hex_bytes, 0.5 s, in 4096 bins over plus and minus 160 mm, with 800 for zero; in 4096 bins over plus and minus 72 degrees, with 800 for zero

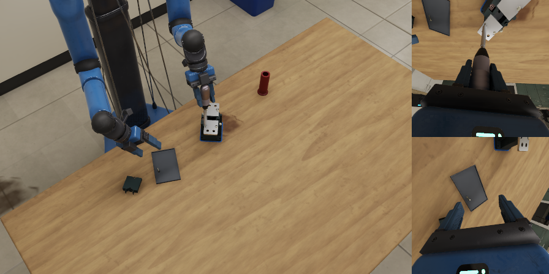R -217 1228 828, 57 82 8, 82 -57 -1, 80. L -7 1107 955, 19 88 -42, 91 -1 41, 39. Base. Camera 1359, -1 81 58, 100 1 0

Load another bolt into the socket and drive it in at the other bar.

7296685BAA8374D560266800800800800800800FD6800800800
